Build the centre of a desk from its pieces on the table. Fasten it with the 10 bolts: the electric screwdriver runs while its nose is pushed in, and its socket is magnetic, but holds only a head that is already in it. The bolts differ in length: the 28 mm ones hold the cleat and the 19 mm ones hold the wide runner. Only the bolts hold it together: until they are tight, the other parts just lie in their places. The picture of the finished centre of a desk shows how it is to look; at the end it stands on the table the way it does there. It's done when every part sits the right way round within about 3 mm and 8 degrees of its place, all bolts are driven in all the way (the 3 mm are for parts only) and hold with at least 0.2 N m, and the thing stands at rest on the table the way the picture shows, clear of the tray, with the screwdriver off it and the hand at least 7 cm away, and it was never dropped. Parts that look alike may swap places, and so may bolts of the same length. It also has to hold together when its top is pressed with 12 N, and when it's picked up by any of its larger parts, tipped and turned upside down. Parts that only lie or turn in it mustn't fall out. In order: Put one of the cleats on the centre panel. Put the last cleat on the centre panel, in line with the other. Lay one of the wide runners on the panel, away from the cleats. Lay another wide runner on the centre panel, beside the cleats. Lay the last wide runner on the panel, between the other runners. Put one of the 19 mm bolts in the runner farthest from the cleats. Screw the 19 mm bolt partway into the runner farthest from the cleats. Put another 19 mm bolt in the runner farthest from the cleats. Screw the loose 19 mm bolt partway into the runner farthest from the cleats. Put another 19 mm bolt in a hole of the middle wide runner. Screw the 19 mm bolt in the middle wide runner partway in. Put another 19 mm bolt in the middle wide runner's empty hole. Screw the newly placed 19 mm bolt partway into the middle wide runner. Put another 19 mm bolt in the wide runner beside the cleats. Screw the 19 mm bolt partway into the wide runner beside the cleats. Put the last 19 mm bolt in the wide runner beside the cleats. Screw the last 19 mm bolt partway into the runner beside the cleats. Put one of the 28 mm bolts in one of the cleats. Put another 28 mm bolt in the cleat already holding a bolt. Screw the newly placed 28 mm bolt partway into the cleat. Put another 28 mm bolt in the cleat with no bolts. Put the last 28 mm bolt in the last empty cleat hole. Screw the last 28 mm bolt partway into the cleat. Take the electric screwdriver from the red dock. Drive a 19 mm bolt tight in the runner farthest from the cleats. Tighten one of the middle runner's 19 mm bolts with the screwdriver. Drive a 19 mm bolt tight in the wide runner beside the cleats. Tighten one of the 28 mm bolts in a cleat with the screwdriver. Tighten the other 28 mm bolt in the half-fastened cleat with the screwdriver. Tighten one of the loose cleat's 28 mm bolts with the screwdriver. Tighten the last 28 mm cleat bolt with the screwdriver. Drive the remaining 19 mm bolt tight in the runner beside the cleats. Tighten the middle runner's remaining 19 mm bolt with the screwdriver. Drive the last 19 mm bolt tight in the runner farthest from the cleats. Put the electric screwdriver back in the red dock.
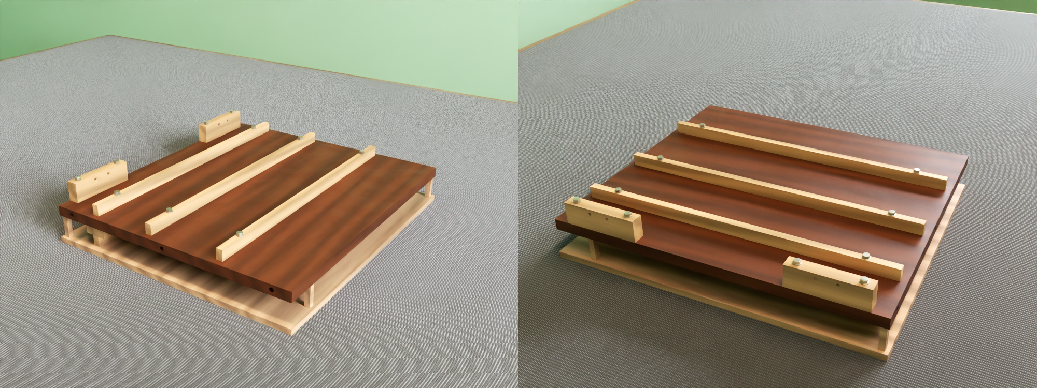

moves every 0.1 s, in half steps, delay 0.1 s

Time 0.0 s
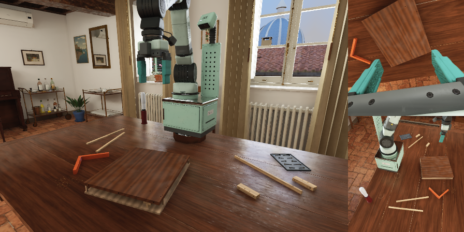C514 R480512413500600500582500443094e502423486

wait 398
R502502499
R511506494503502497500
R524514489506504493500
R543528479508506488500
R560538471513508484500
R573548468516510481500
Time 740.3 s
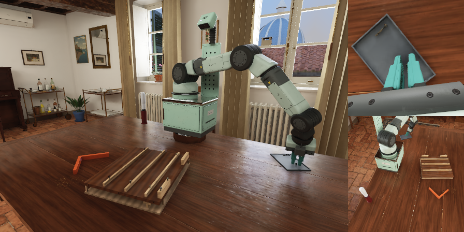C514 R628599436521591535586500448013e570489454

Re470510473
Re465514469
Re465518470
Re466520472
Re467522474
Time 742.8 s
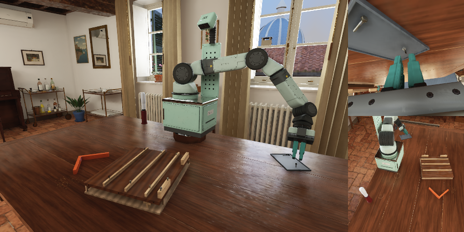C514 R626593433462573444583500444013e597492490

R496510495485500510500e506536504
R497510497
R497508497
hold
hold
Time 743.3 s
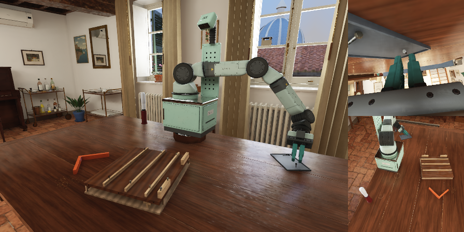C514 R625595433456562435583500444013e599500492

R500500500
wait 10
R500502500
hold
R500504500
R500504500
R500504500
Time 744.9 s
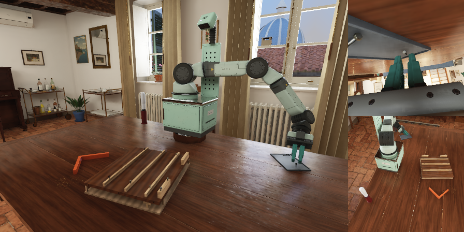C514 R625596432456562435583500444013e599500492

R502504499
hold
R500504500
hold
R500504500
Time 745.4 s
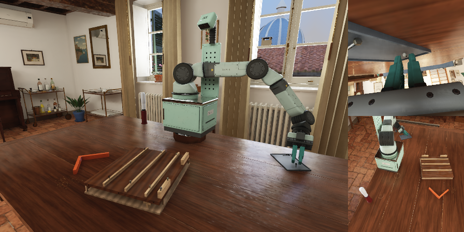C514 R625597432456562435583500444013e599501492

R500504500
R500504500
R500504500
R501504502
hold
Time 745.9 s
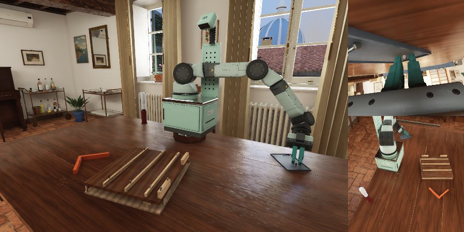C514 R625598432456562435583499444013e599502492

hold
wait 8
R498506501500500500497
hold
hold
R498506501502500499497
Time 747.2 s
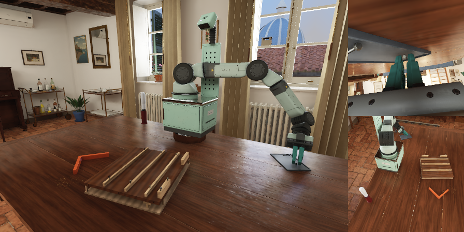C514 R626598433456561435583499444010e599503492

hold
R498506501500500500497
hold
hold
R500506500502500499500
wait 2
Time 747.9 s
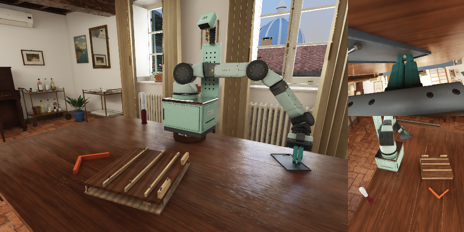C514 R625598433456561435583500444006e599503493

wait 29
R500502500
R498496501
R491482499504498500500
R483466494508496503500
R466458489515492511500
R445454485523488517500
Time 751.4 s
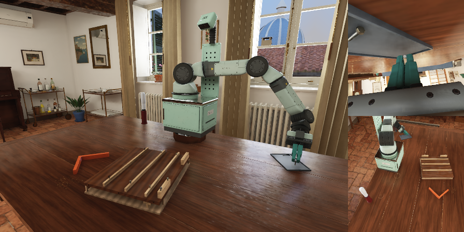C514 R623594432456563436583502445006e598497491

R426454481531484520500
R414458481535482525500
R407458480540480526500
R405460481542478525500e434426439
R404462483541476523500
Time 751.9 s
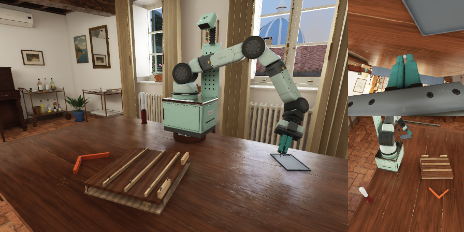C514 R603582428452571448587533464006e588475480

R398466485543476522500
R400470491544474520500
R401472493545474517500
R397476494547472516500
R396480497546470515500
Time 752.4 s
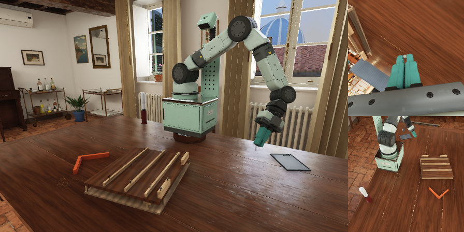C514 R576573425449579467583556504006e568458467

R393482500547470512500
R397486505549468511500
R394490508552466508500
R397494509552466506500
R401498510550466502500
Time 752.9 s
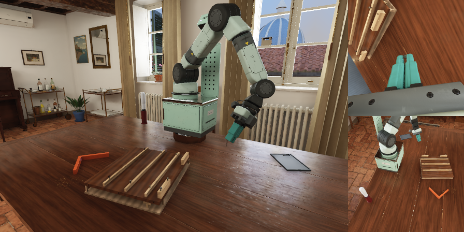C514 R547569426447584489569550553006e545450458

R401502514549466500500
R406506517549468499500
R412508516545468496500
R428514514538472494500e432514479
R438520513533478496500
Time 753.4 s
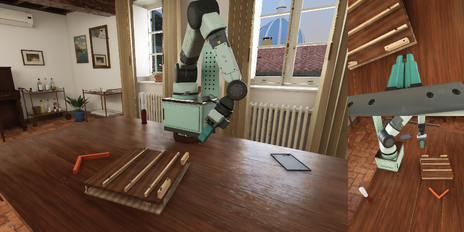C514 R522570430448585511547517587006e523449452

R460526509523486498500
R476530505513492499500
R490528502
R496524501502498499500
R500516500
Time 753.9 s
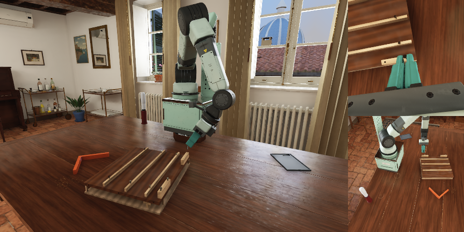C514 R512577432448583520536500593006e515455447

R500508500
R500504500
hold
R500502500
hold
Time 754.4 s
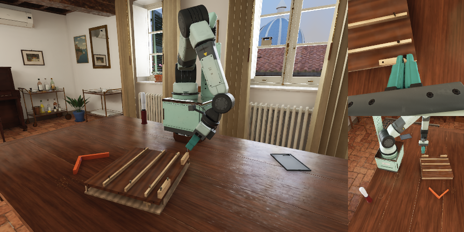C514 R512579432449583520535499593006e515457446

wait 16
R501500497
R501502497
hold
hold
hold
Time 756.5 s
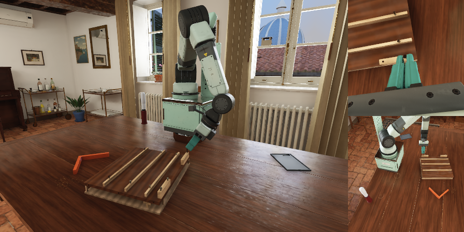C514 R512580432449583520535499593006e515457445

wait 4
R500502500
hold
R500504500
R500506500
hold
R500504500
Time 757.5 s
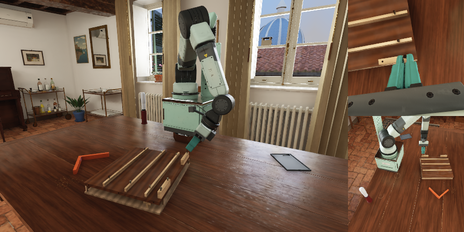C514 R512581432449583520535499593006e515458445

R500504500
R500506500
hold
R500504500
R500504500
